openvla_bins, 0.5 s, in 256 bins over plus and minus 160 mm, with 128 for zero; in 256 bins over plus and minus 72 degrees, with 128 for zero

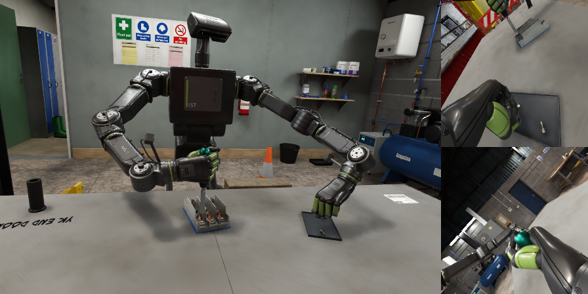R -11 22 789, 59 -26 77, 80 7 -59, 0, tips 35 64 103, 20 38 68, 6 37 68, -9 32 63, -22 31 61. L 322 227 828, -8 96 26, 87 -6 48, 0, tips 18 -39 105, 19 -53 107, 7 -45 64, -10 -43 57, -22 -41 52. Base. Camera 441, 6 -97 -25

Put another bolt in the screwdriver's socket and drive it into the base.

172 81 150 128 128 128 0 128 128 128 128 128 128 128 128 128 128 128 128 128 128 128 94 100 140 154 105 157 0 128 128 128 128 128 128 128 128 127 128 127 128 128 127 127 128 128 128
